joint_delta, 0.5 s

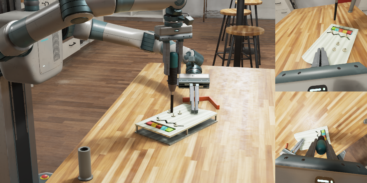R joints 117 19 -113 68 -62 89 -91, 712 -141 261, -1 0 -100, -72 -70 1, 35. L joints 73 32 -79 77 -71 46 135, 760 30 55, 22 -77 -61, -96 -27 0, 4. Torso joints 581. Base. Camera 1136 -1682 720, -32 89 -32, 94 34 -1

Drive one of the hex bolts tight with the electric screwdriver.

R474478488496492462512465 L501500497500498502502503 T499 B500500500
